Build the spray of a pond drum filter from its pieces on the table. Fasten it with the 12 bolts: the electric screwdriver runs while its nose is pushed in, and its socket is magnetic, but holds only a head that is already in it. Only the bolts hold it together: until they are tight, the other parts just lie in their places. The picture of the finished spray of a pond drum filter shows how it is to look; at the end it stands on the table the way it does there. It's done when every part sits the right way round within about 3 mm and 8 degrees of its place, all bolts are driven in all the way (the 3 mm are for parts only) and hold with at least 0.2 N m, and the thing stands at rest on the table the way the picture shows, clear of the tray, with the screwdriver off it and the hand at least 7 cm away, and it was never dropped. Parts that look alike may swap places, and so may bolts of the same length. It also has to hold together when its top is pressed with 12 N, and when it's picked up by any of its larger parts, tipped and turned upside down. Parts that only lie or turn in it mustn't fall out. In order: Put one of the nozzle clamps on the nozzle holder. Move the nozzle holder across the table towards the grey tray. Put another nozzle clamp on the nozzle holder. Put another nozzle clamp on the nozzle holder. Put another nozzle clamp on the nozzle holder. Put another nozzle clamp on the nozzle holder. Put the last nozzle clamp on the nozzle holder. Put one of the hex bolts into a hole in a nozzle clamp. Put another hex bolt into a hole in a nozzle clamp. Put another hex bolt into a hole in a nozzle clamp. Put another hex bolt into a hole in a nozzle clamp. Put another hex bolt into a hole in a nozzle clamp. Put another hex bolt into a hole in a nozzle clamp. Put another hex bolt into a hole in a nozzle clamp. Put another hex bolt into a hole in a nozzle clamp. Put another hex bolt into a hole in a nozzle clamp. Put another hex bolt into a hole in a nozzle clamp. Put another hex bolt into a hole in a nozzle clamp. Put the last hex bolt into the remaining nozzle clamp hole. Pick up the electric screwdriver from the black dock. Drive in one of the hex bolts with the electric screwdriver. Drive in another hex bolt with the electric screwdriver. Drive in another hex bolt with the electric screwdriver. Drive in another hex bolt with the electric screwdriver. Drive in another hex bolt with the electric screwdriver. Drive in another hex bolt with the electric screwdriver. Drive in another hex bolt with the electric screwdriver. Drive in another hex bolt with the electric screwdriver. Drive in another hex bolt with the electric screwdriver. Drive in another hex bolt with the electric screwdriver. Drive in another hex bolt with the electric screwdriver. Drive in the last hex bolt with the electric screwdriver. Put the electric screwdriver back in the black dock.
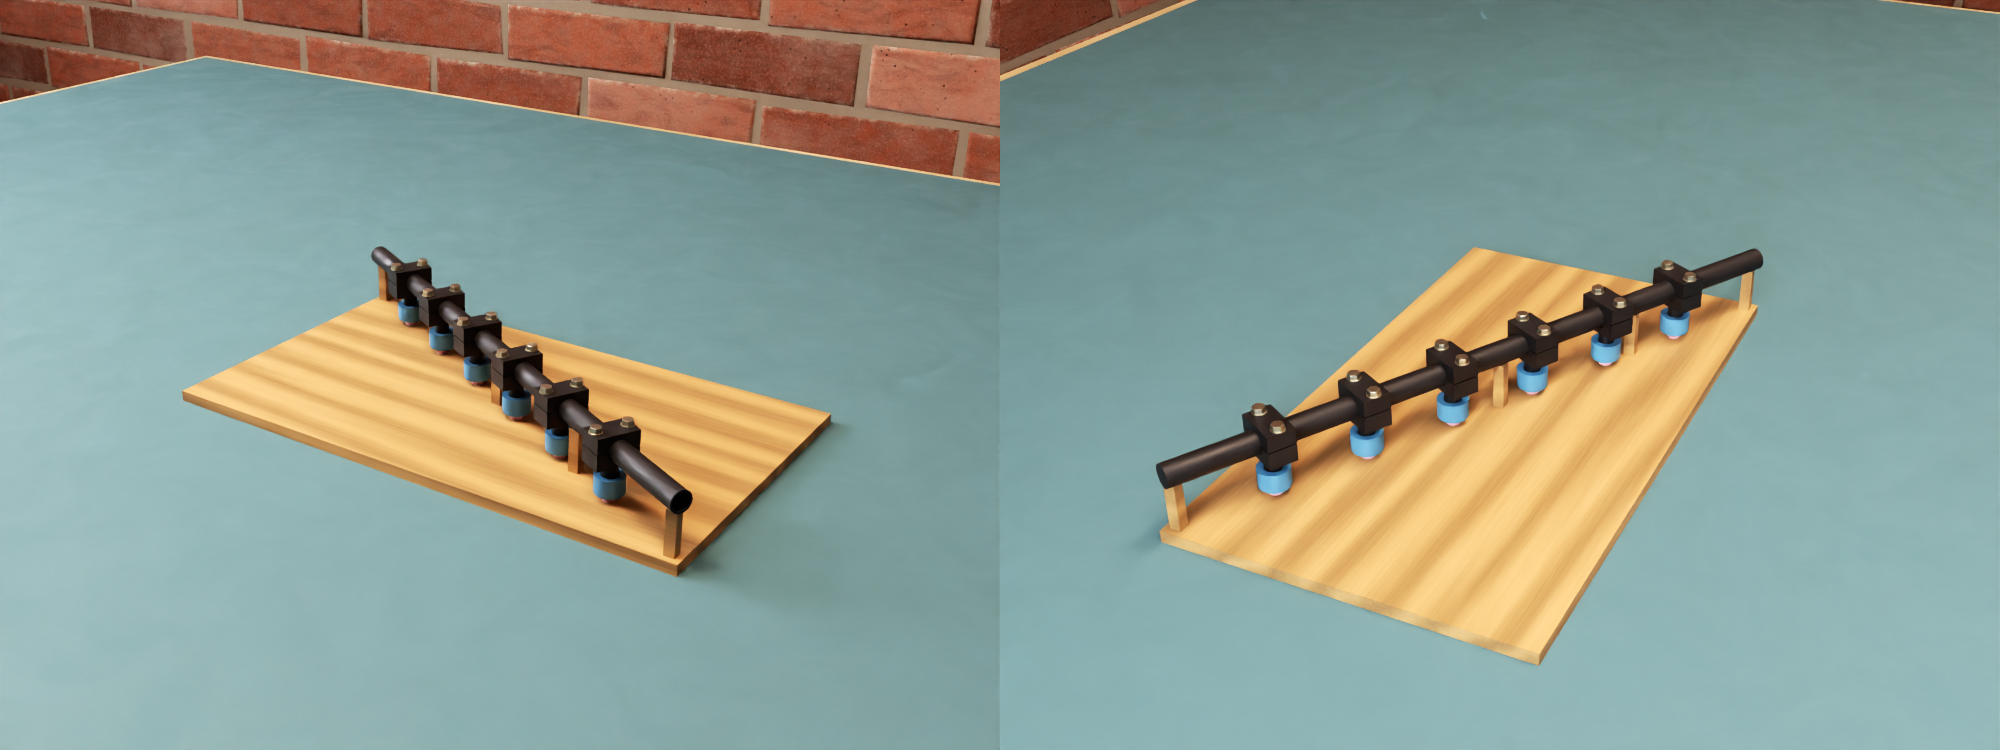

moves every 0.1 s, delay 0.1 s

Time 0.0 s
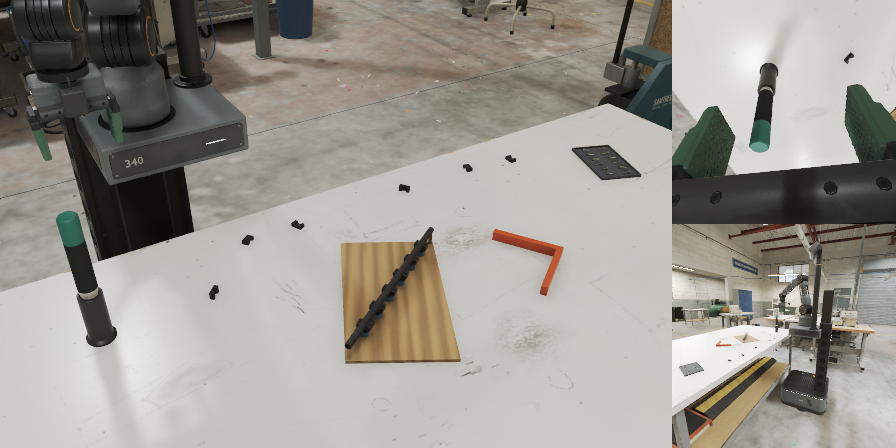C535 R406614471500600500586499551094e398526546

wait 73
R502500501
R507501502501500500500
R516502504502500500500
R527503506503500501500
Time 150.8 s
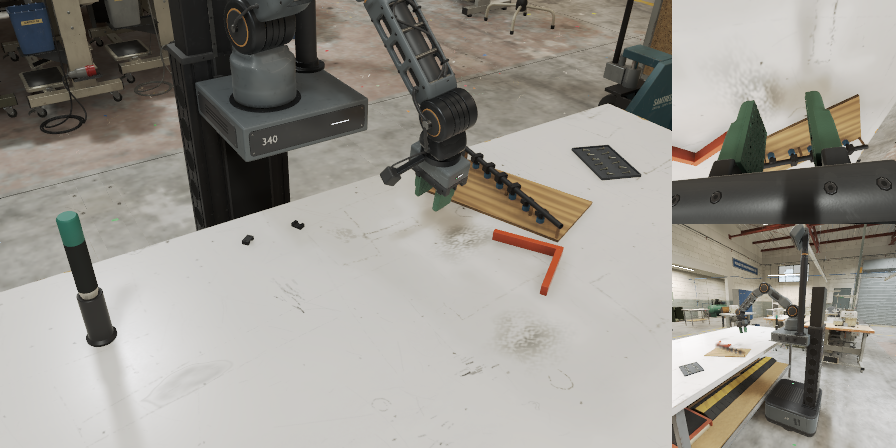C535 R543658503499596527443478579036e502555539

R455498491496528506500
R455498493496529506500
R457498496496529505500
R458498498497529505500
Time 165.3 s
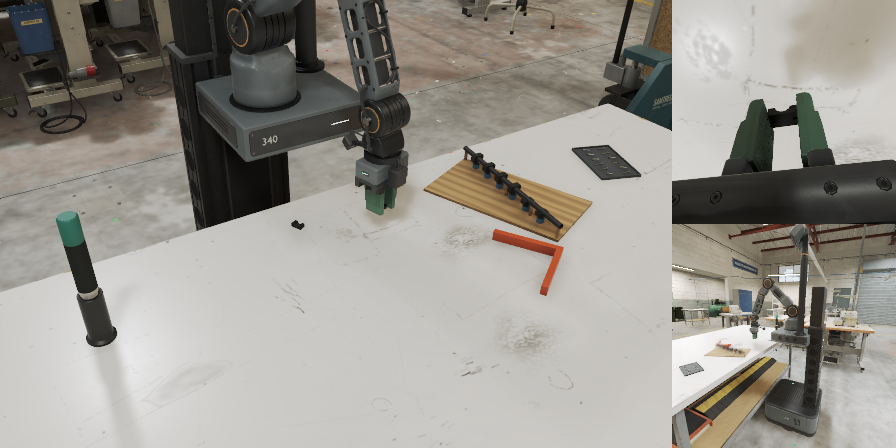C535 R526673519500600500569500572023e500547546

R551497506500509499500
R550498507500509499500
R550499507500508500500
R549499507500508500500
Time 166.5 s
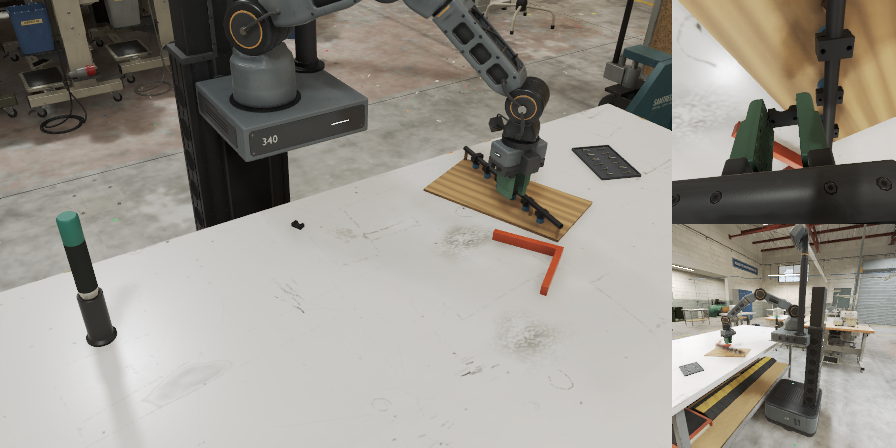C535 R591671529500600501591500541023e528572557

R514502502500503499500
R508502501
R503501501
R500501501
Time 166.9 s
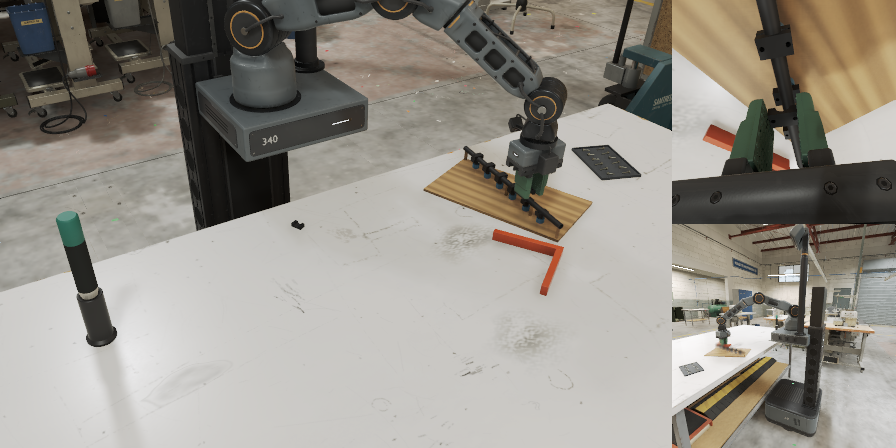C535 R599672531501600501593499537023e531579558

hold
hold
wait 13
R500502501
R501505503
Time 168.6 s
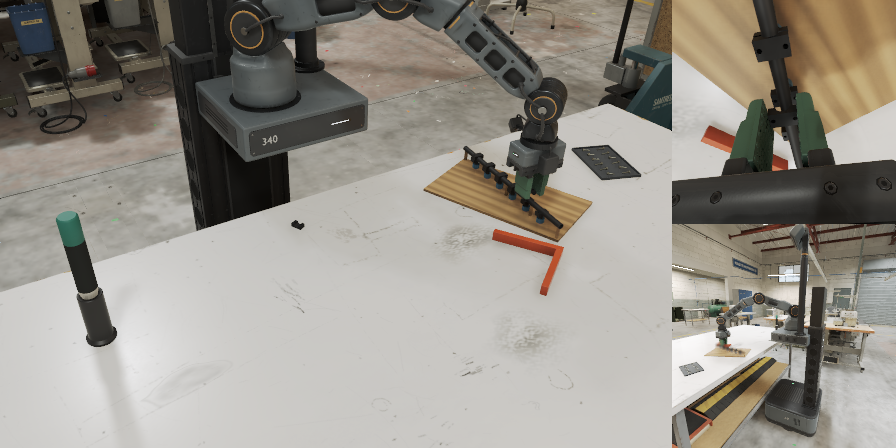C535 R599672531501600501593499538023e531579558

R501506503
R500505501
R500503500
R500502500
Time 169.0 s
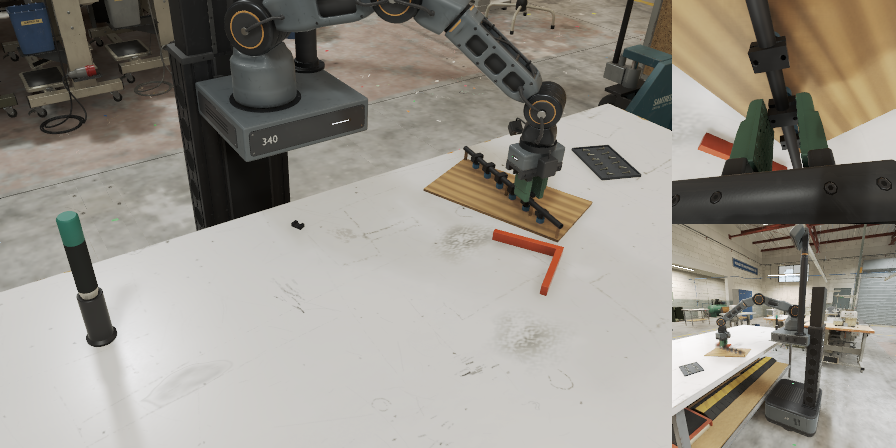C535 R599675532501600501593499538023e532580559

R501502500
hold
R500501500
R500501501500500500514
R500501501500500500511
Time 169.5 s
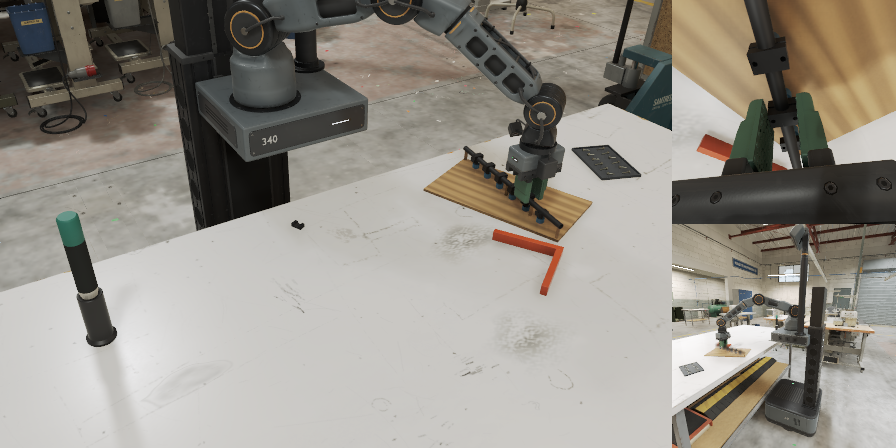C535 R599675532501600500593499537023e532581559

hold
hold
hold
R500500499
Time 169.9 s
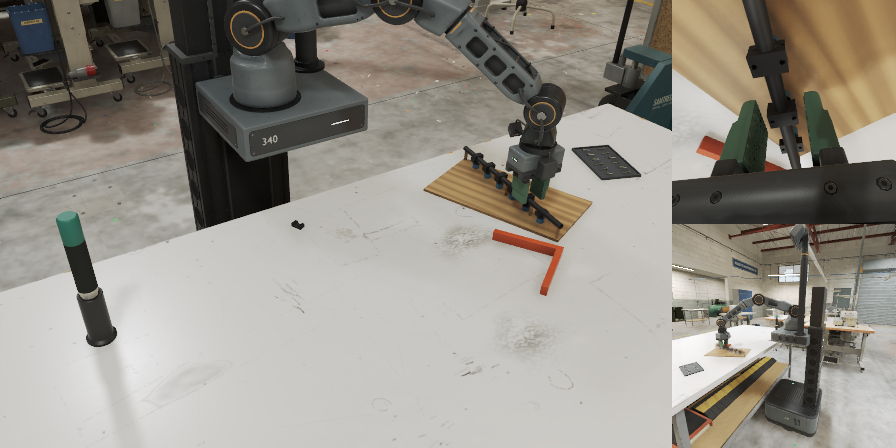C535 R599675532501600500593499538034e532581559

hold
R500497500
R499491500
R499488500
R499488500
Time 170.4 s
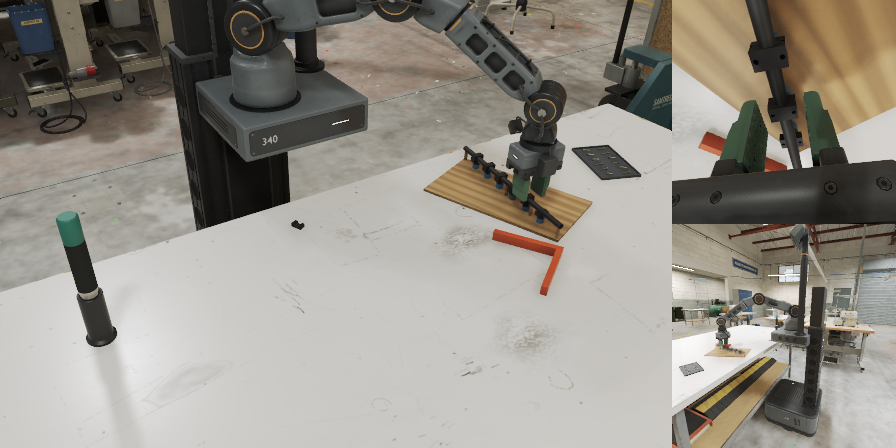C535 R599673532501600500593499538034e532580559

R500493500
hold
R500499500
hold
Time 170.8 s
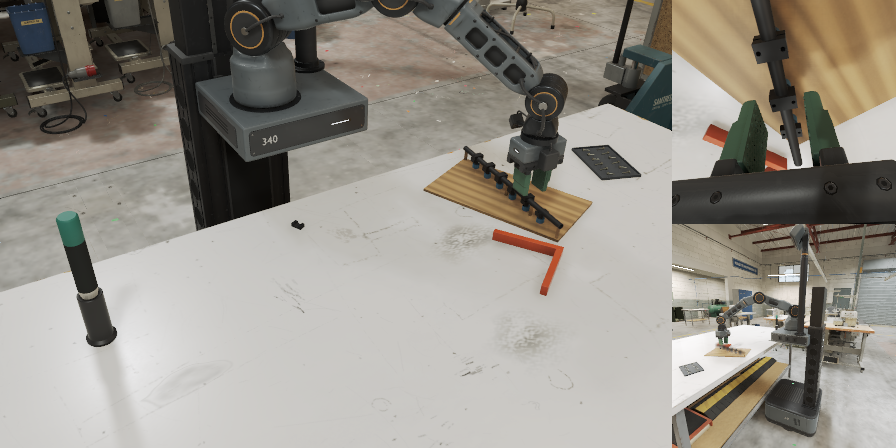C535 R599671532501600501593499538034e531577559

hold
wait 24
R499500499500500501491
R493498499500499502500
R484497499501498504500
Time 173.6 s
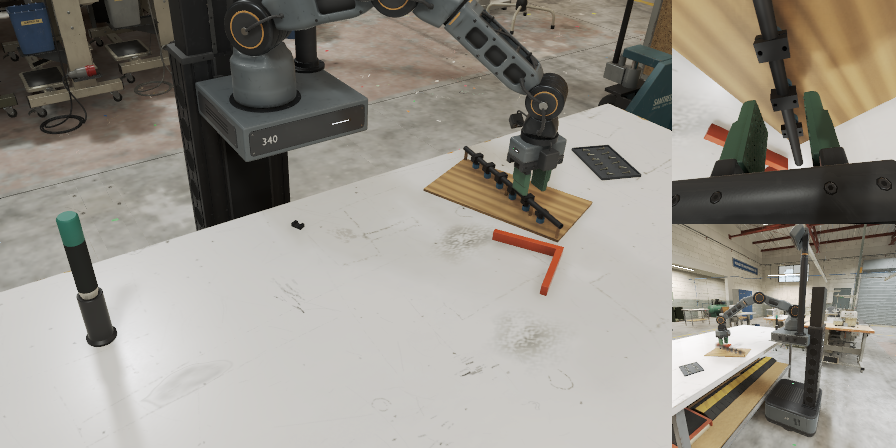C535 R598670532500600500593500538034e531577559

R470497498502497508500
R459498497503495511500
R451498496504494513500
R446498496505493514500
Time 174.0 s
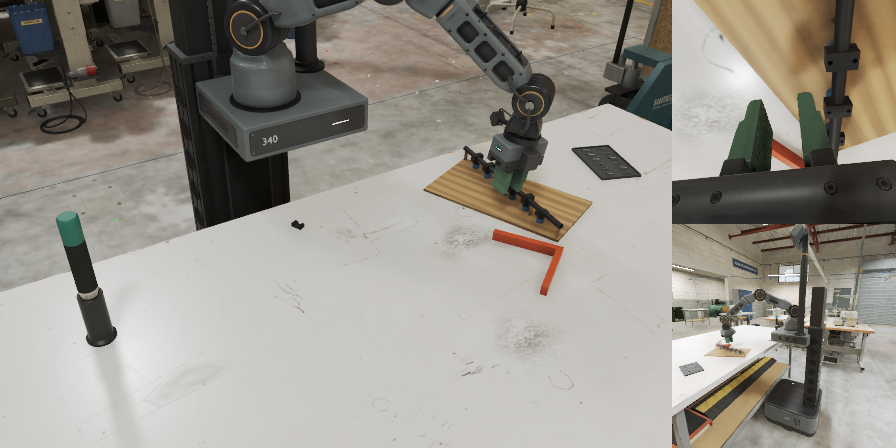C535 R584669531487599503590510543025e528572558

R444500496507493514500
R444502495508494514500
R445503494509494514500
R446503493510494513500
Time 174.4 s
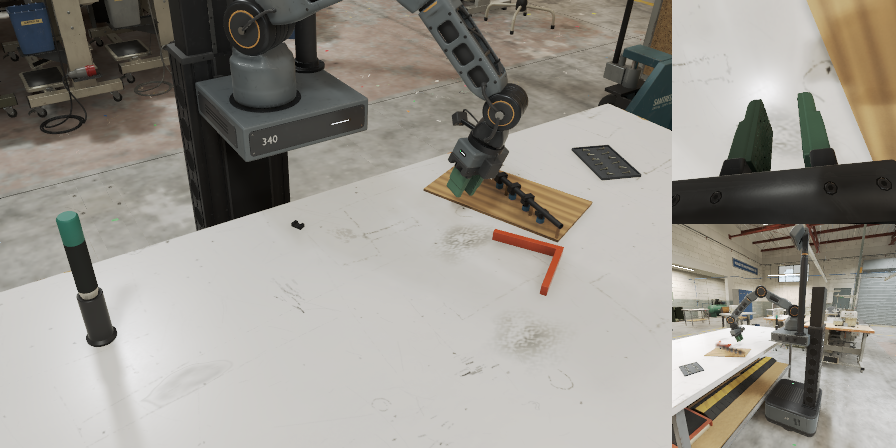C535 R563669529470595510583521552025e523565554

R446503493511494512500
R446503494511494512500
R446503496512494511500
R446504496513495510500
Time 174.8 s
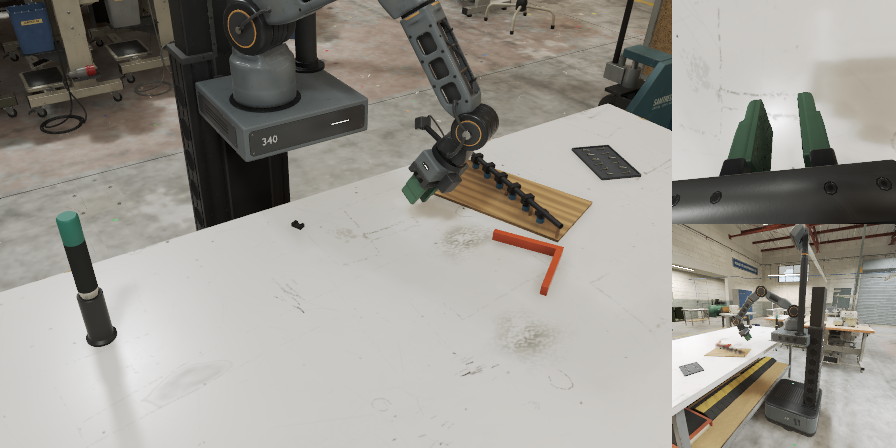C535 R537671526450584522572526565025e518564548

R445504496514495510500
R445505496515495509500
R447505495516496508500
R448504495516497508500
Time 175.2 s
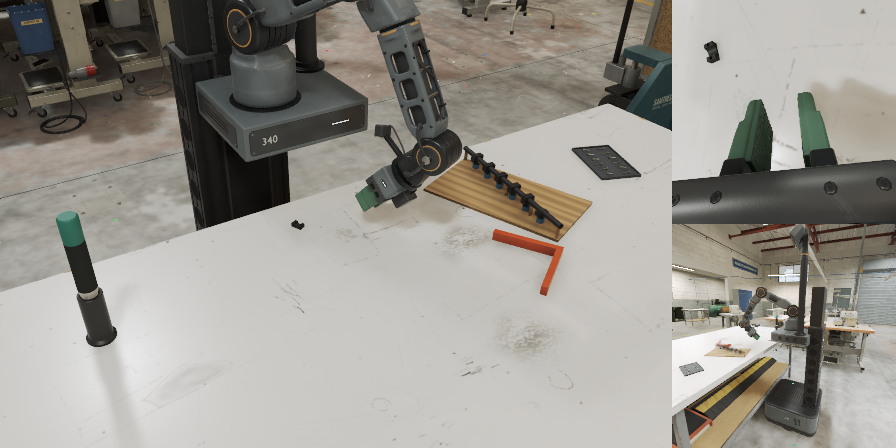C535 R513673524438570534564520575025e513566540

R449504496516497507500
R450505497516497506500
R456505496514498505500
R464505495512498504500
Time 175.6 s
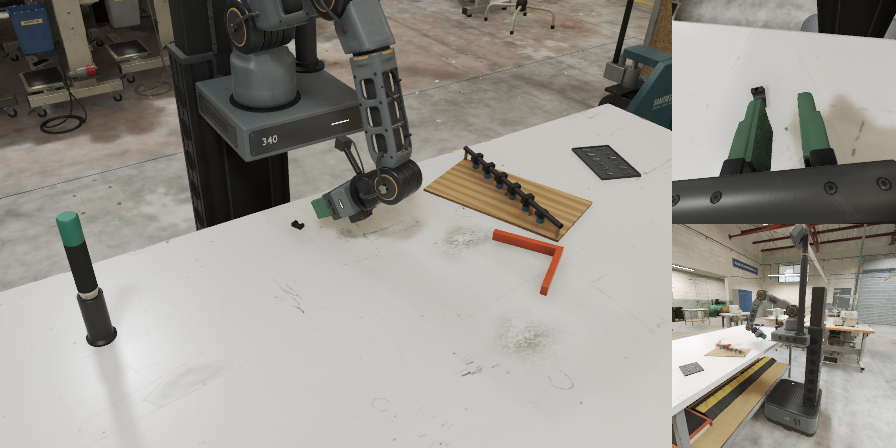C535 R491675522430554547559507580025e505571530

R476505496508499502500
R486504498504499501500
R494502500502499501500
R499501500
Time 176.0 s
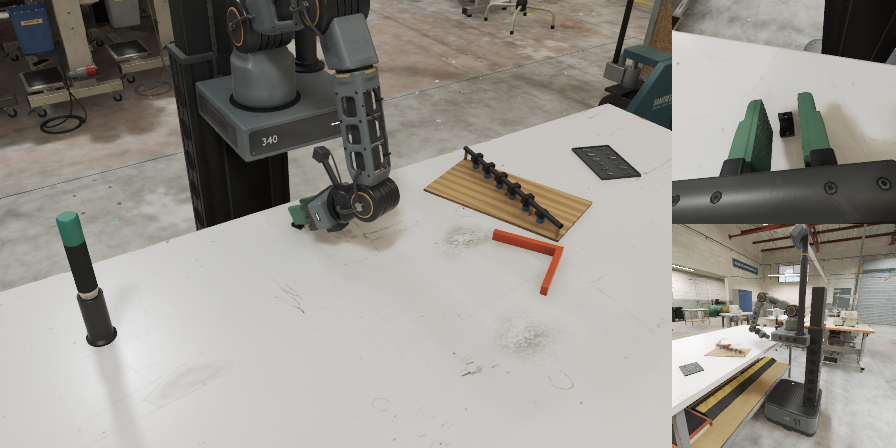C535 R482676521428547551558500581025e500575524

hold
hold
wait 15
R500501500
R499503500
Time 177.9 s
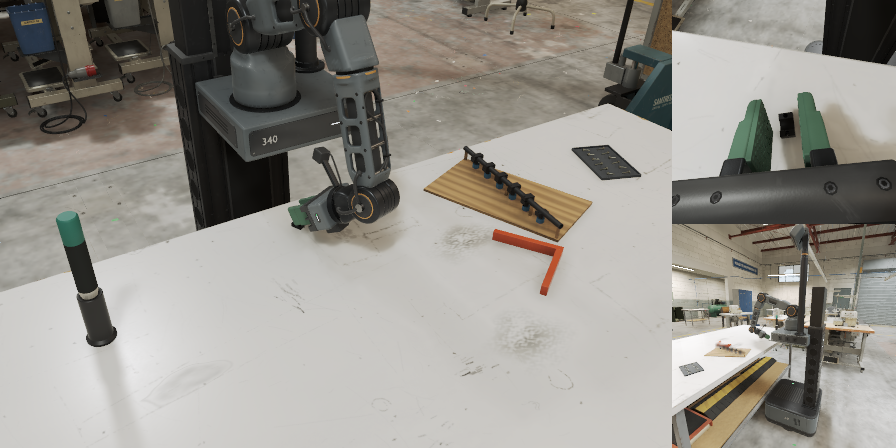C535 R482677521428547551558500582025e501576524

R499506500
R500508499
R500508499
R499506500
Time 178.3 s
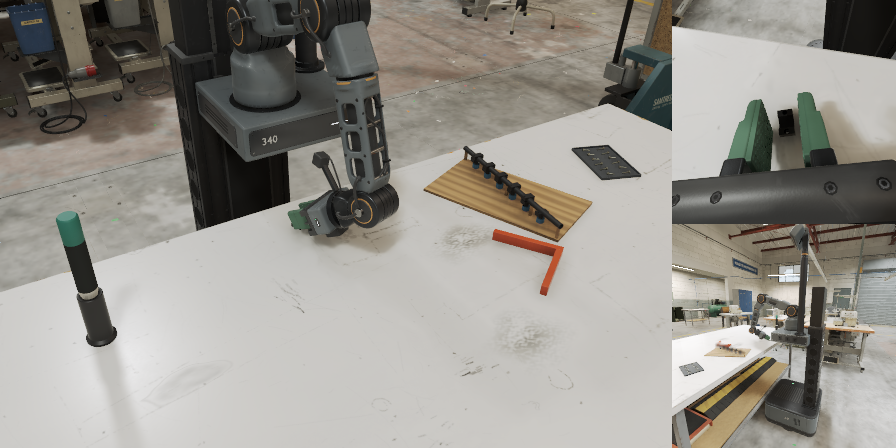C535 R482679520428547551558500582025e501578523

R499505500
hold
hold
R500500500500500499475
hold
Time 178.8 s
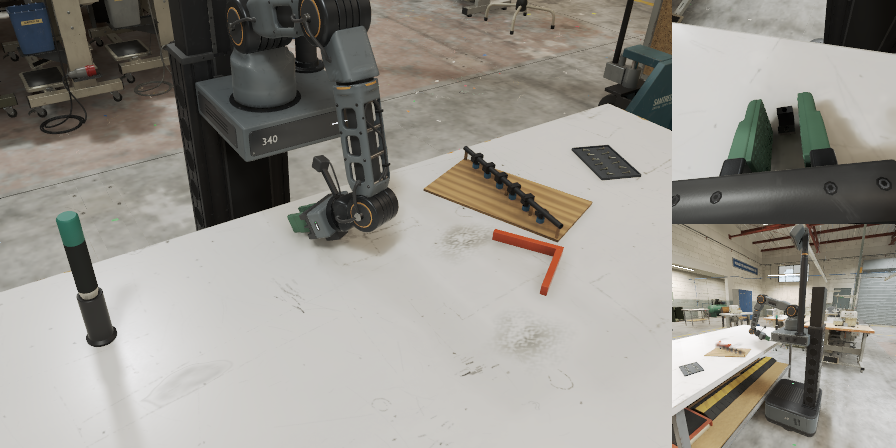C535 R482681520428546551558500582025e501580523

hold
hold
R500500500500500500500
hold
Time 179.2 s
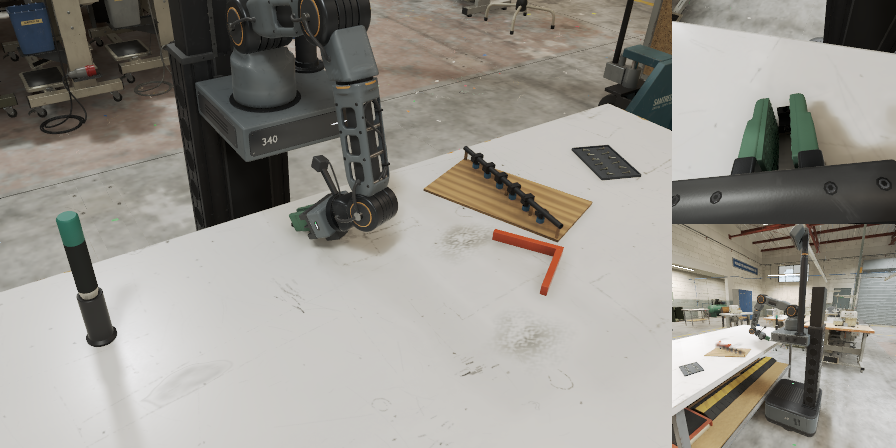C535 R482681520428547551558499582014e501579523

hold
R500497500
R500494500
R500492500
R500492500
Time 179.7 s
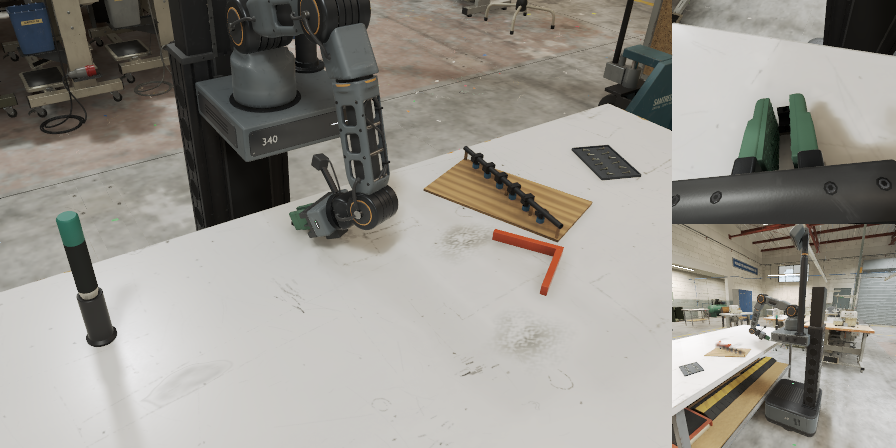C535 R482680520428547551558500582013e501578523

R501495500
hold
R500500500
hold
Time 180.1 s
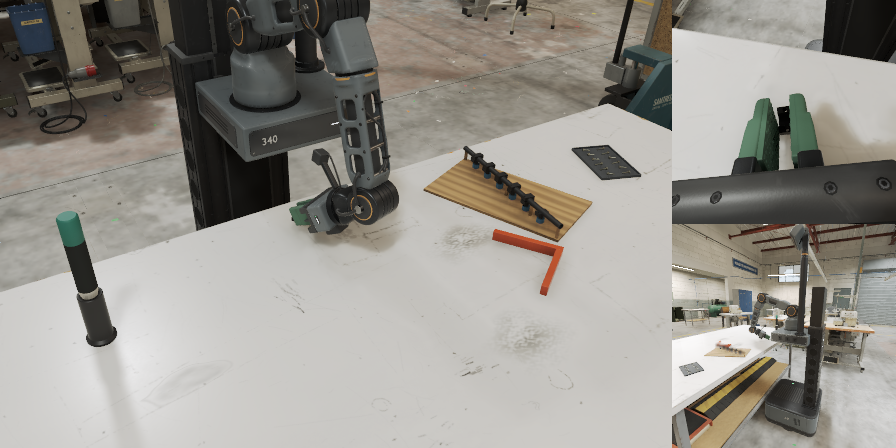C535 R482677520428547551558500582013e500576524

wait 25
R502498500499499498500
R504495499499498495500
R509494498497495488500
R514496496495492480500
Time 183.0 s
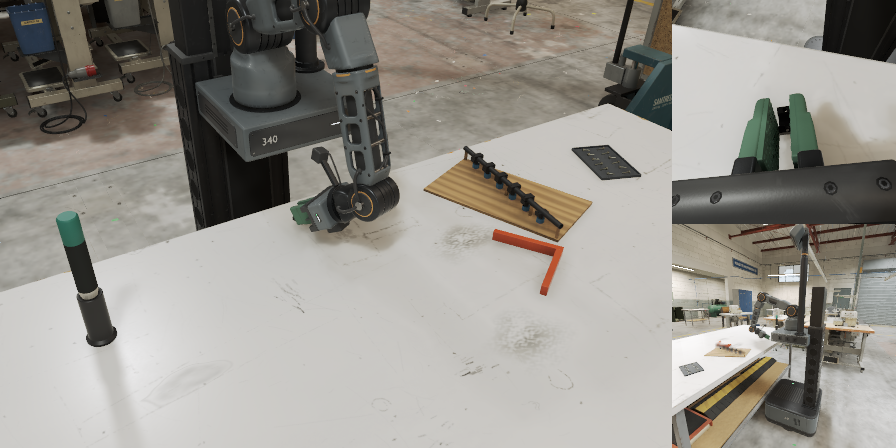C535 R483676520429550550556498583013e500574525

R517497495494490474500
R519497494494489472500
R520498494494489471500
R520500494494489471500
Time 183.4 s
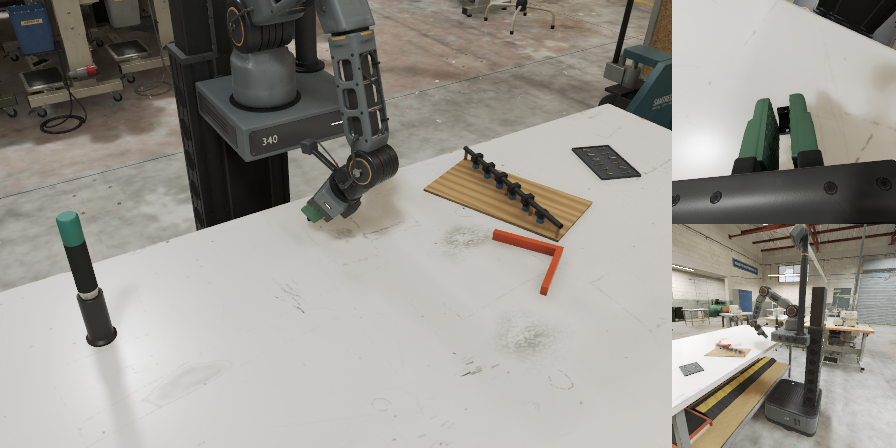C535 R490675518446576535541488590013e498560531

R520501494493489472500
R521501494493490472500
R520502494494490472500
R519503494495490474500
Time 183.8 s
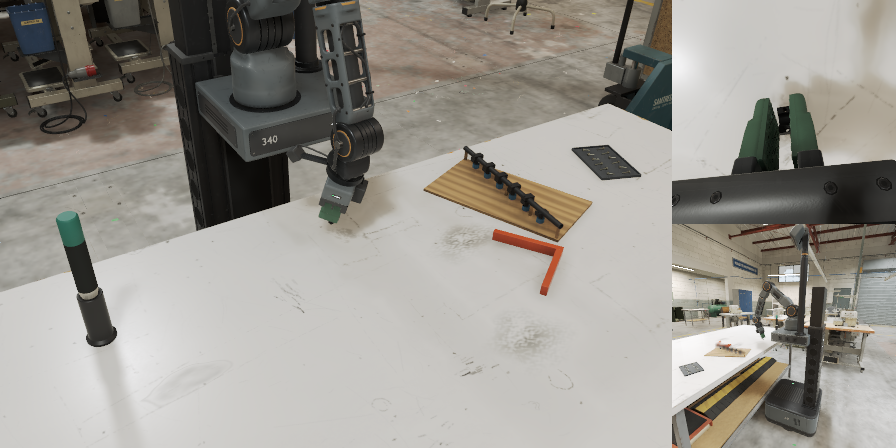C535 R499675516479596520519484597013e492551536

R517503494495491477500
R515503495496493480500
R513503496496494483500
R512504497497494485500
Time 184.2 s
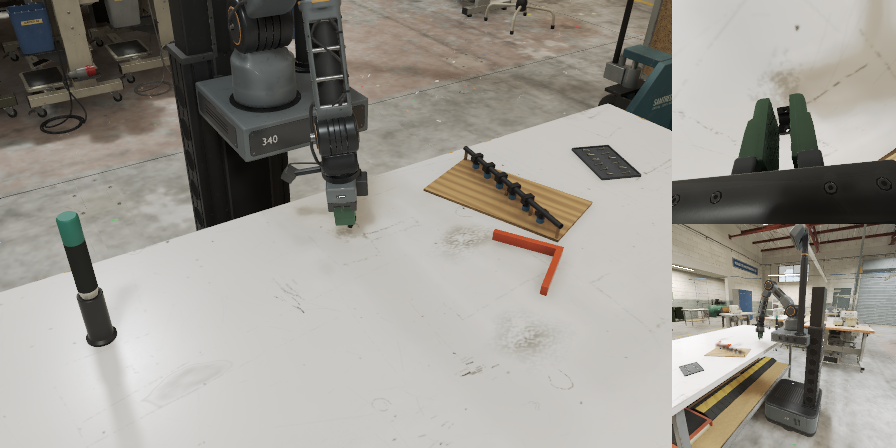C535 R507677513511599512500488599013e487549535

R512504497497494485500
R513504496497494484500
R512504496496494484500
R511505496496494486500
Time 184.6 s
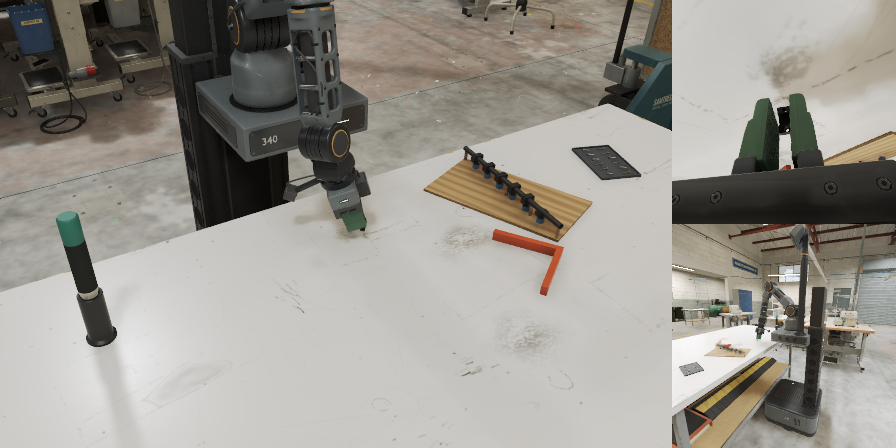C535 R512678512533594509490494599013e485551532

R508505497497496490500
R504506498499498495500
R501504499500499498500
R500502500
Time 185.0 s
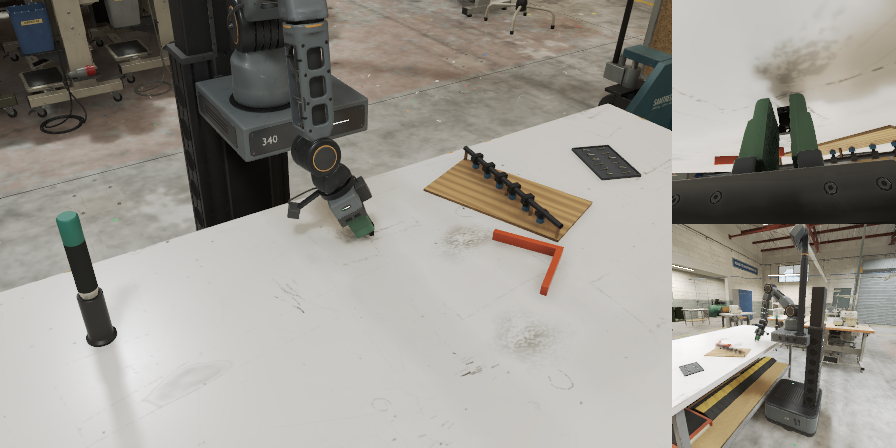C535 R515681510546589508483500599013e484555528

R500501500
hold
hold
hold
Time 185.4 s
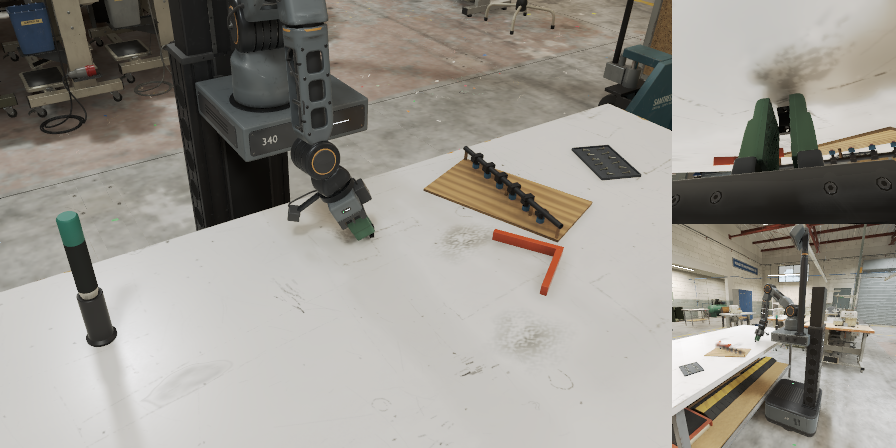C535 R515681510546588508483500599013e484556528

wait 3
R500501500
R500503500
R500504500
hold
R500500500
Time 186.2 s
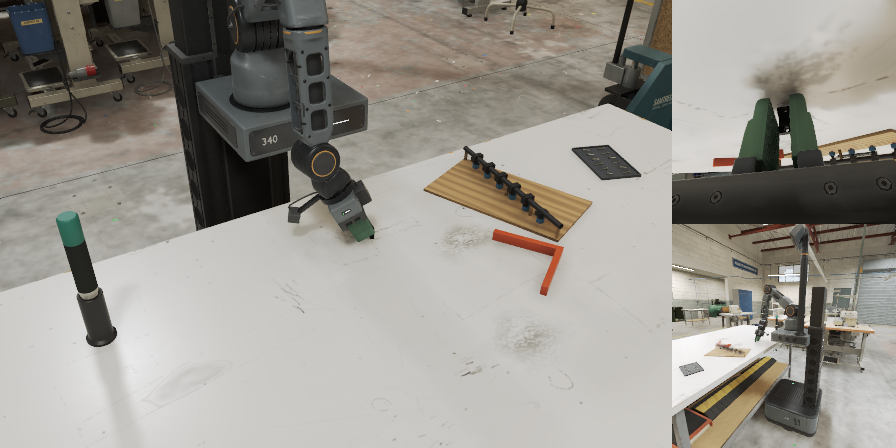C535 R515682510547588508483500599013e484557527

hold
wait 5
R500500501500500500514
R499500501500500500512
hold
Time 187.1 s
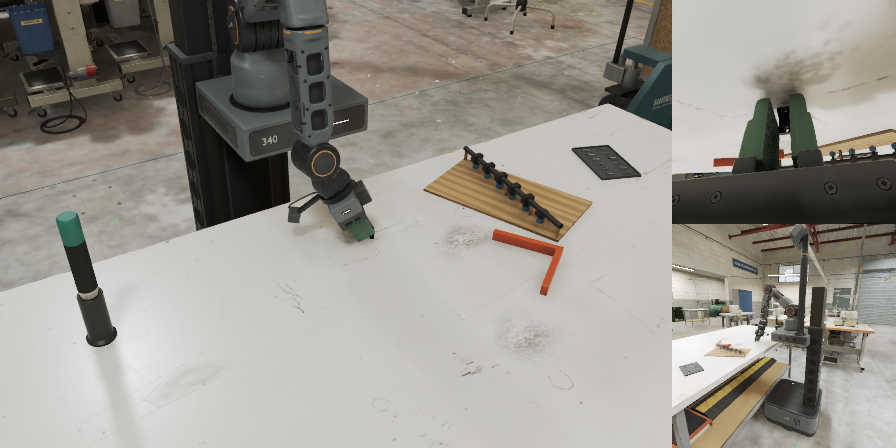C535 R515682510546588508483500599013e484557527

hold
hold
R500499500499500503500
R500499500499500508500
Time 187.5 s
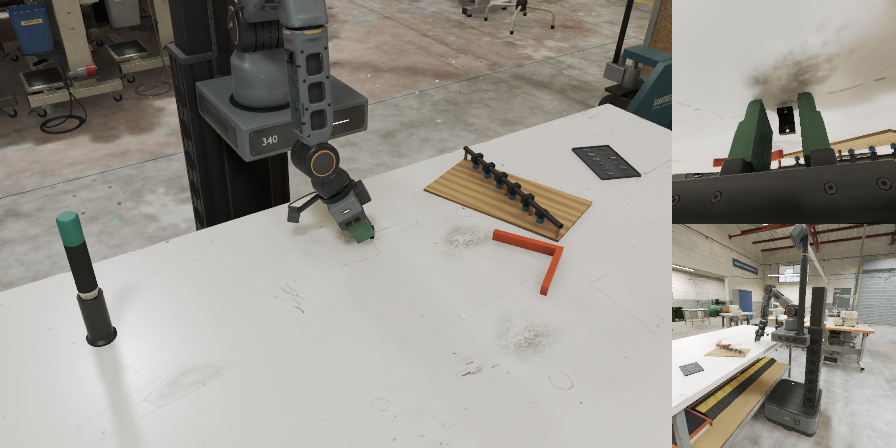C535 R515682511546588508483500599025e484557527

R500498501498500513500
R499497500497500516500
R498497499497500515500
R499498498498500513500
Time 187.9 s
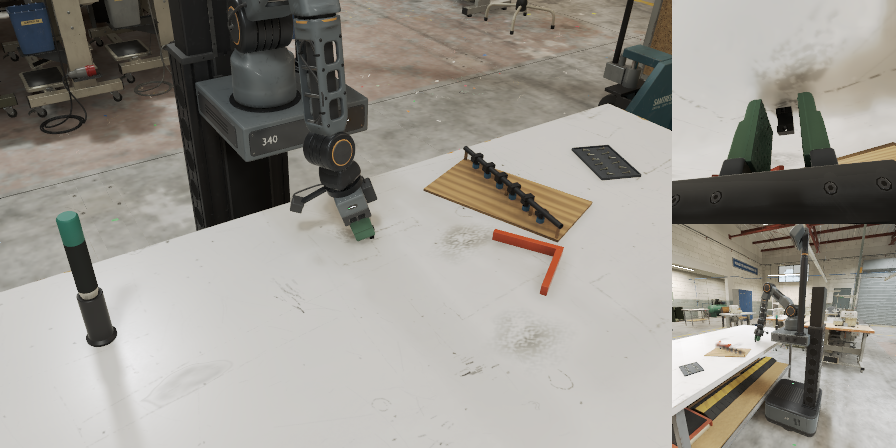C535 R515682511530595506483500599025e489553532

R500499500498500511500
R500499501498500510500
R500498501499501510500
R500498500499501510500
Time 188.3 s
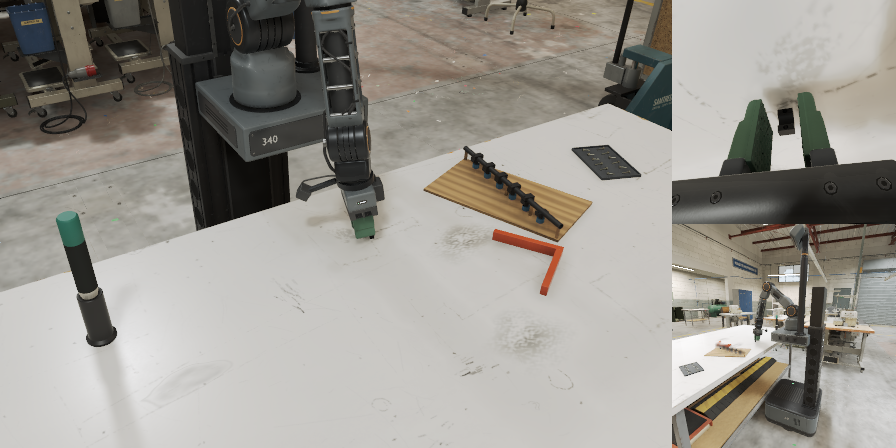C535 R515681511513599502482500598025e493552535

R500498500498500512500
R499498500497500515500
R499498500497500520500
R500496500496500525500
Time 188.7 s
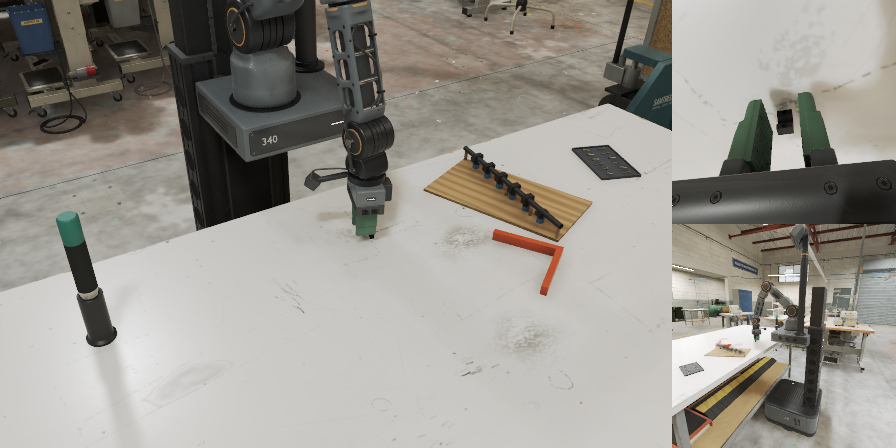C535 R515680511495600500483500599025e498552538

R501495499495500528500
R501495499494500530500
R501495500494500530500
R502495501494500530500
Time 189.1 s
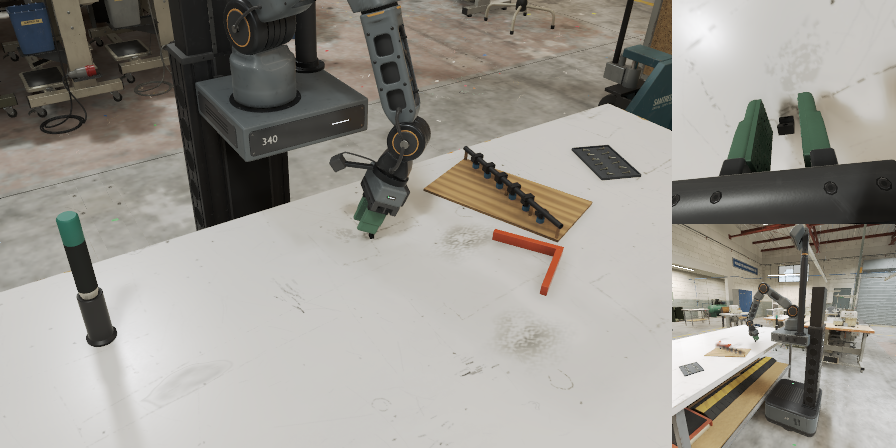C535 R515678511456589493483499598025e509558542

R503496501495500530500
R503497501496500529500
R502498501496500526500
R502499501496501521500
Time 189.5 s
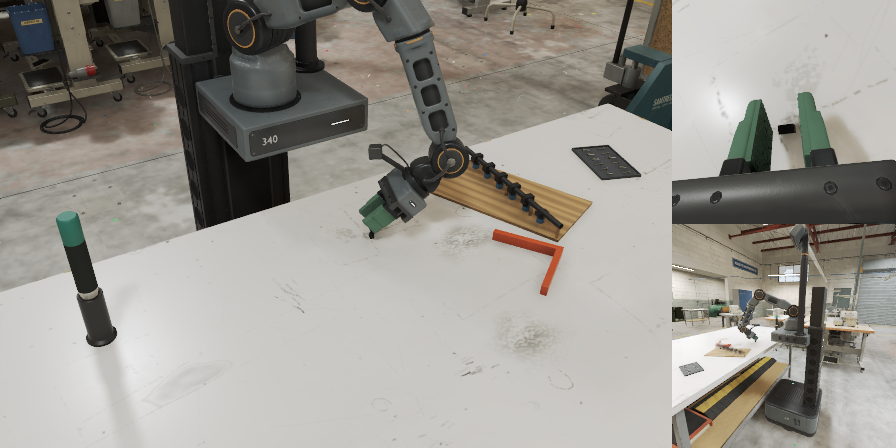C535 R516676511421560486483500598025e520573544

R501500501498501515500
R500501501499500510500
R500501500
hold
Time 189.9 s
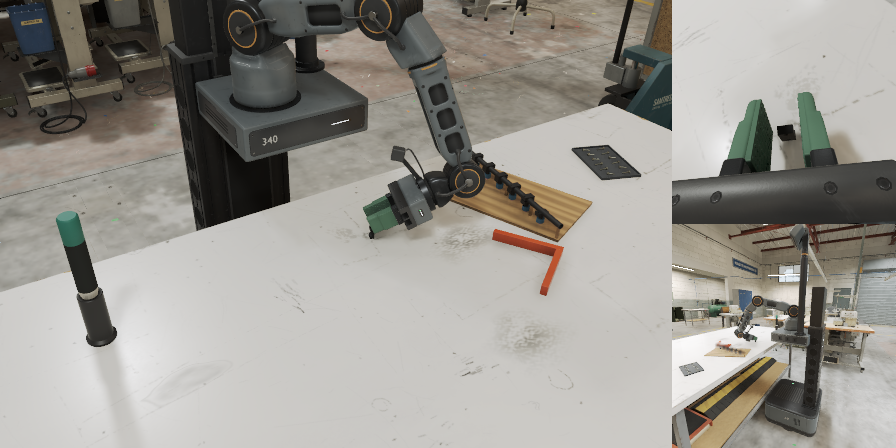C535 R517676511409539485483500599025e525584544

R500500500500500500500
hold
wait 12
R499501498500499500500
R499503497500499500475
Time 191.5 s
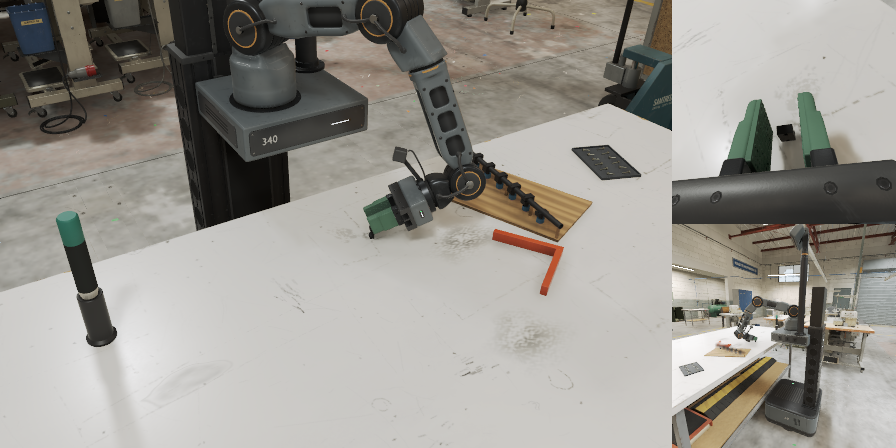C535 R517676511409538484483500599025e525585544

R499503498
hold
hold
hold
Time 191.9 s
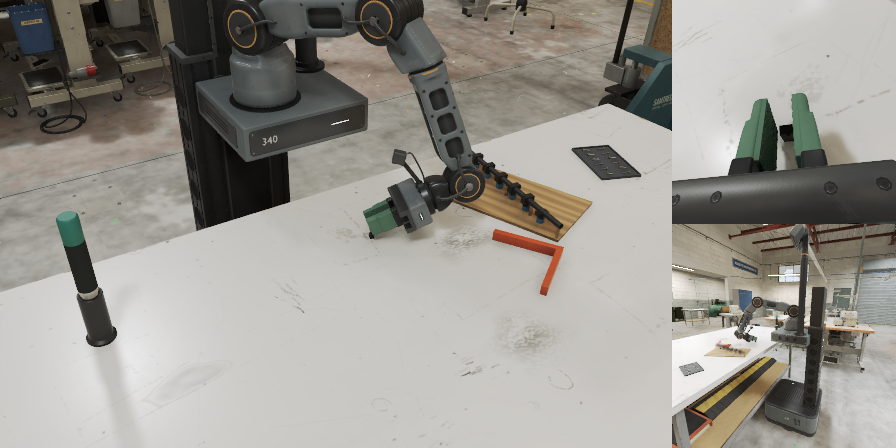C535 R517677511409538484482500598014e525586544

hold
R500499500
R500494500
R499489500
R500487500
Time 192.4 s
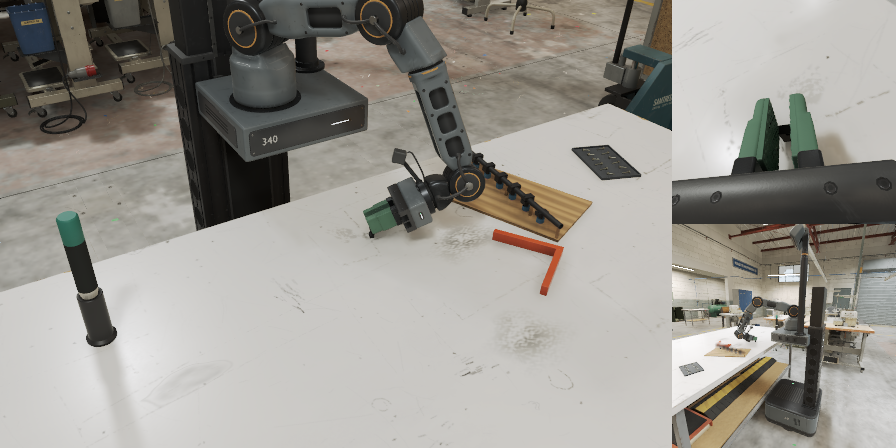C535 R516676511409538484482500598013e525585544

R500489500
R500494500
hold
hold
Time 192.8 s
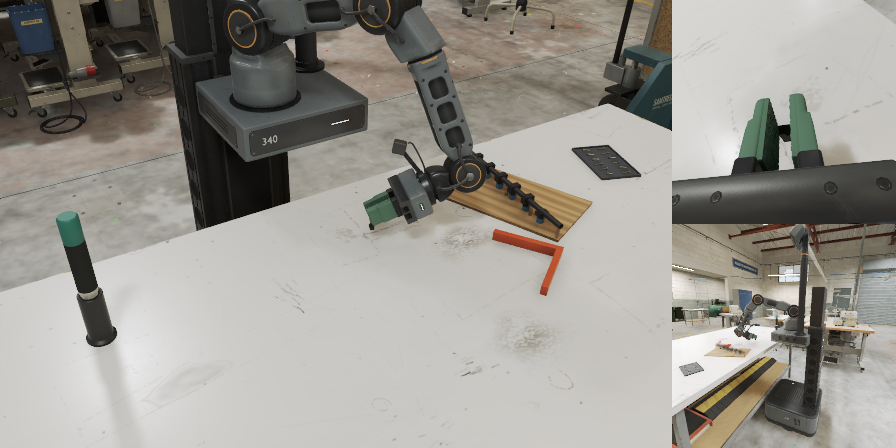C535 R516671511409538484482500598013e524581544

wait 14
R502498500501499499500
R507495500501499496500
R517494501502499490500
R530494502505499483500
